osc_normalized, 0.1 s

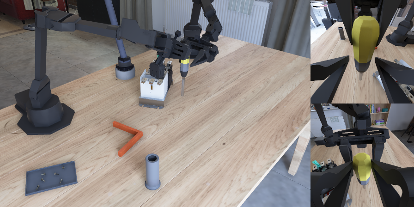R 419 -53 256, 0 87 -50, 100 -1 -2, 30. L 419 -39 214, 0 -87 -49, -100 -1 2, 50. Camera 1019 -832 664, -59 60 -54, 72 69 -1

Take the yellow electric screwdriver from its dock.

[0.000, 0.000, 0.000, 0.000, 0.000, 0.000, 0.39, -0.001, -0.023, -0.012, 0.000, 0.000, 0.000, -0.53]
